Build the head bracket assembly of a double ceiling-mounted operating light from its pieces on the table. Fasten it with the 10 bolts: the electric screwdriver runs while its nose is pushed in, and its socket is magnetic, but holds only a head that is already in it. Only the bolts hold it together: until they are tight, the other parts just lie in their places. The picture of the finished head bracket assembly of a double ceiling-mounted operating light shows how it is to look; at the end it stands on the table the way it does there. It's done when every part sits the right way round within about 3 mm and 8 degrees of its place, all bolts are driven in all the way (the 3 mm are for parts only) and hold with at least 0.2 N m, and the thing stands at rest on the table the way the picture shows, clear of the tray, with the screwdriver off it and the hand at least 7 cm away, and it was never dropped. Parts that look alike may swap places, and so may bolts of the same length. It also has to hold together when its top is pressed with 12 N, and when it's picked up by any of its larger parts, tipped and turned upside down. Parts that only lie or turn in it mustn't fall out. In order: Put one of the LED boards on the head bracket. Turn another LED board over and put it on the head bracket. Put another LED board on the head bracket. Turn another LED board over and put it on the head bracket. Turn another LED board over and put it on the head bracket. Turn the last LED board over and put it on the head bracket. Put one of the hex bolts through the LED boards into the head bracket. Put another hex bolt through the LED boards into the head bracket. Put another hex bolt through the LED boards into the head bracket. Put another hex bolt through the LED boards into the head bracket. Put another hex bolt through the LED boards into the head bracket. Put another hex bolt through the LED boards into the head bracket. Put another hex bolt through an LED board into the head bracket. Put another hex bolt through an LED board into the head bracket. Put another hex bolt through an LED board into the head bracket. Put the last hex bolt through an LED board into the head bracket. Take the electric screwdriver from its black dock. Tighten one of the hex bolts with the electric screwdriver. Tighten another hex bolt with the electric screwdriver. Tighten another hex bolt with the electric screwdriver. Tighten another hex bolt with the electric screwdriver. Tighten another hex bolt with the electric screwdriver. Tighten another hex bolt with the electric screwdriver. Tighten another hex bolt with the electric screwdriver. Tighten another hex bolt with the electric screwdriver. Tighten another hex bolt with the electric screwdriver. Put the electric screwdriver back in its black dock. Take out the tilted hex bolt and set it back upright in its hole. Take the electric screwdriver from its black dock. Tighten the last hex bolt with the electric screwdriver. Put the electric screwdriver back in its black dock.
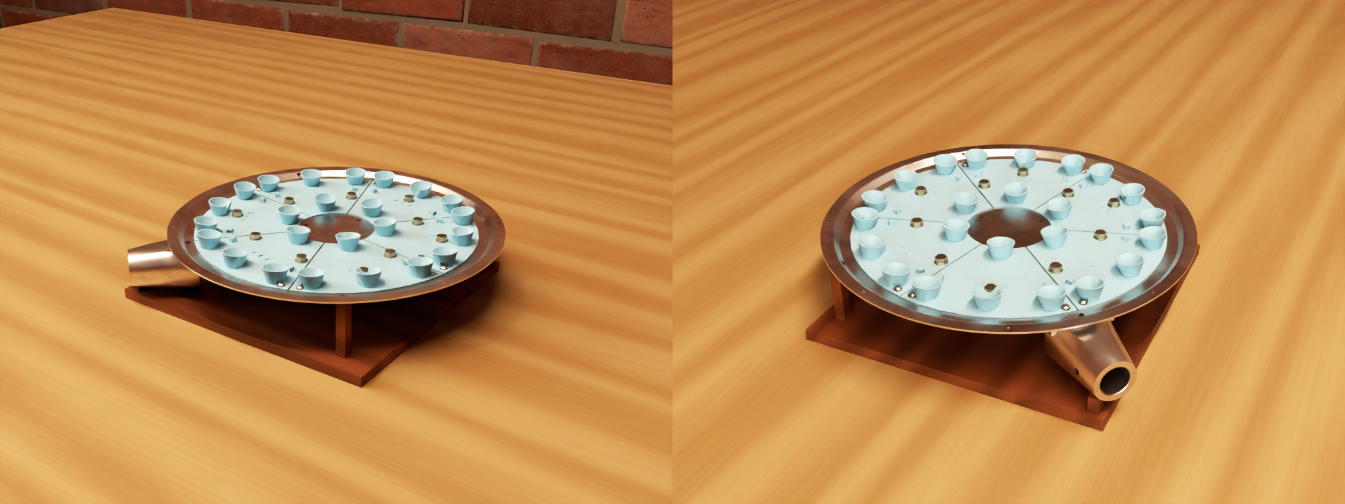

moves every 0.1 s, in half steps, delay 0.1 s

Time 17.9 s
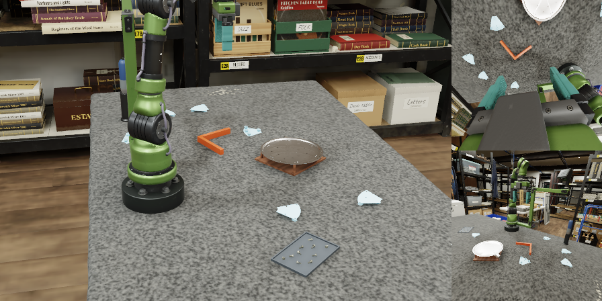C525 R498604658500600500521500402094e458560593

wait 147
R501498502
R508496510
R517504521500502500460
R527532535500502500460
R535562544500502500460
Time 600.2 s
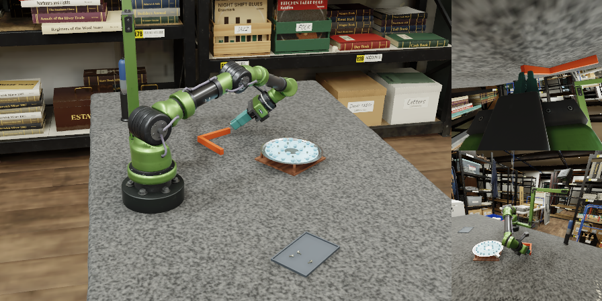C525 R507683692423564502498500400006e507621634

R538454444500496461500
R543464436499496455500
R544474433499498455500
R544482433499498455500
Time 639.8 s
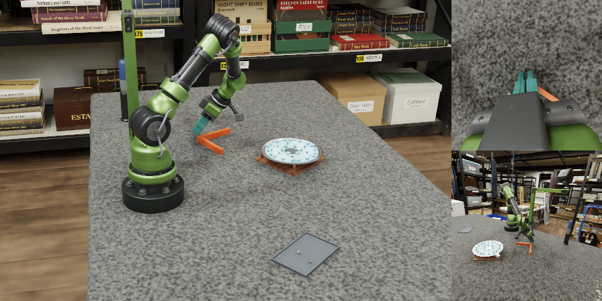C525 R475683676445583510518500598007e497583613

R498510501
R500506500499498498500
R498502501499498498500
hold
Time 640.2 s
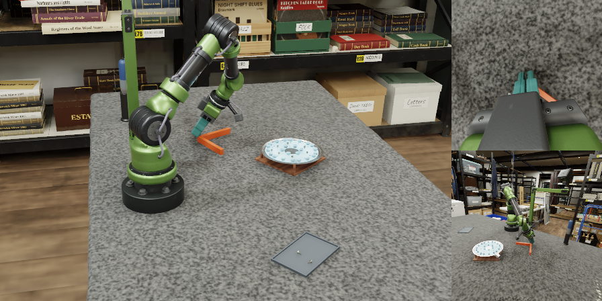C525 R475684676447584508514499599007e497583615

hold
hold
Re509504494
hold
R500500500500500500503
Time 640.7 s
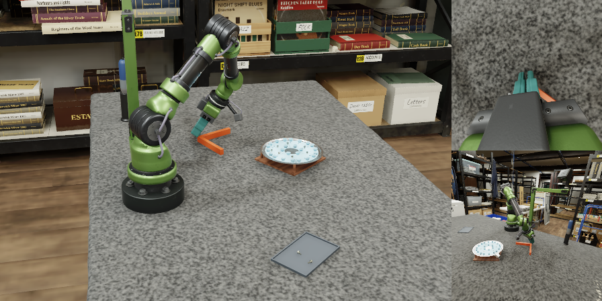C525 R475684676447585508513500599007e497584615

hold
hold
hold
hold
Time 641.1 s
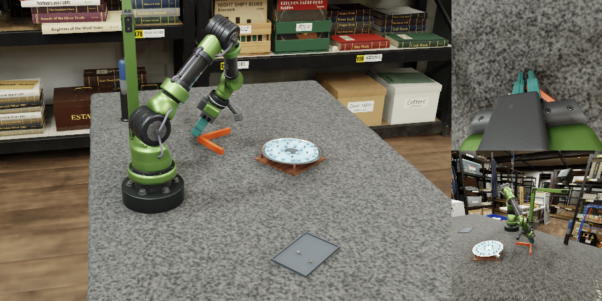C525 R475684677447585508513500599009e497584615

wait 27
R500496500499500498500
R500490500500500496505
R500490500499500487500
R498494501497500475500
R497500499494500468500
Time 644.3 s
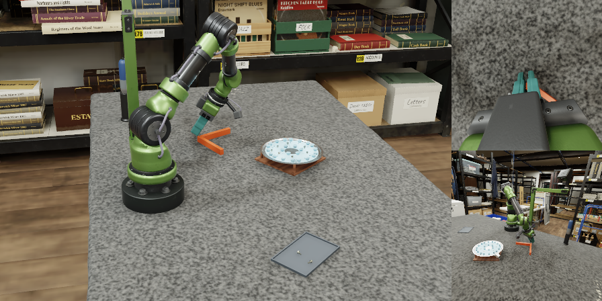C525 R475683676451587507514499599009e495582614

R497502499495500465500
R498502501495500465500
R498502501495500465500
R498502501495500465500
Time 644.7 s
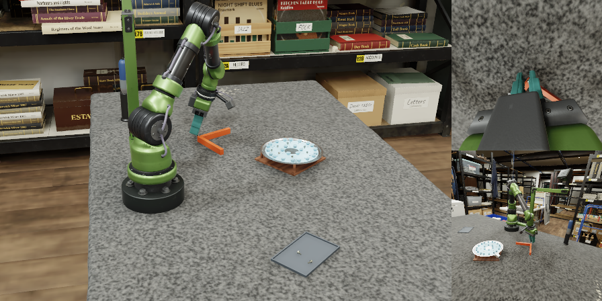C525 R474683676474597504513500599014e483575617

R498502501495500465500
R500502500495500465500
R500504500495500465500
R498502501495500465500
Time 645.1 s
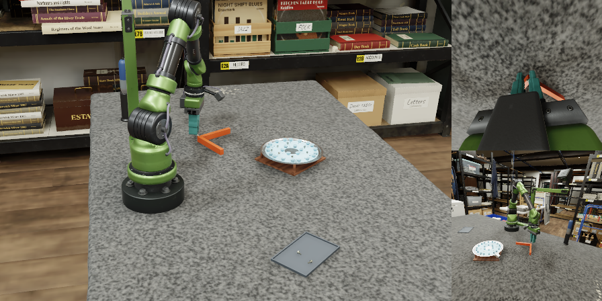C525 R474683677500600500513500599014e471572620

R498502501495500465500
R500504500495500465500
R499504498495500465500
R500502500495500465500
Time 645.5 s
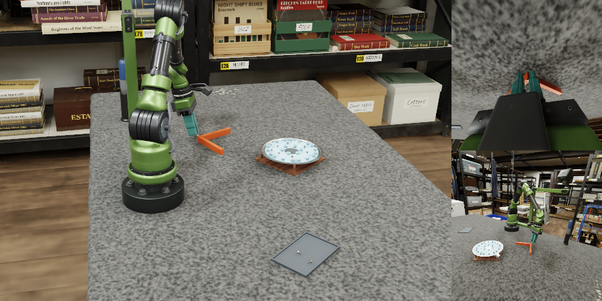C525 R474684677526596496513501599014e461573625

R502504499495500465500
R503504501497500465500
R500504500497500465500
R500502500495500465500
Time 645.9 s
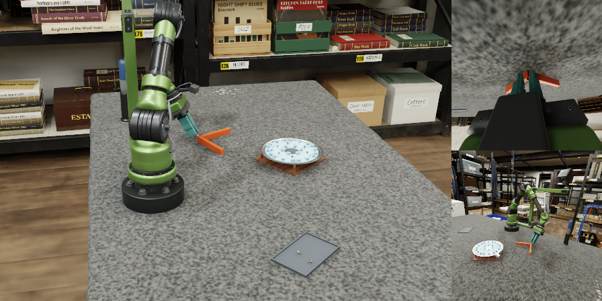C525 R474685676550586493514500599014e460577631

R503502501495500465500
R503504501496500467500
R502506499496500469500
R502506499497500477500
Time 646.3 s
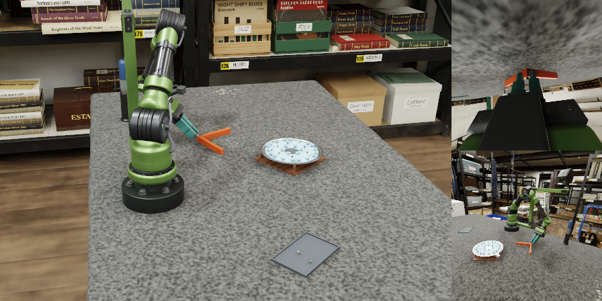C525 R475685677570570490514500599014e461586640

R504508500497500488500
R506508500498500494500
R508508499
R506506498
